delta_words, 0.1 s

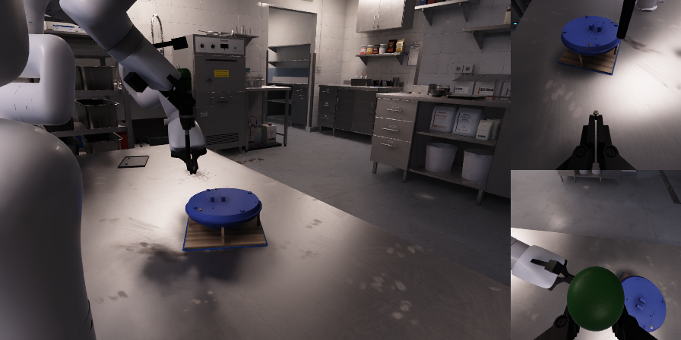R -175 61 744, 53 71 48, 67 0 -74, 33. L -183 259 867, 30 68 -67, -91 0 -40, 2. Camera 343, 0 30 95, 100 -1 0

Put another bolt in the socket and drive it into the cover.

R up 1 tipaway 0 close 33 L right 11 up 2 near 17 tipnear 9 cw 12 tipright 2 close 1
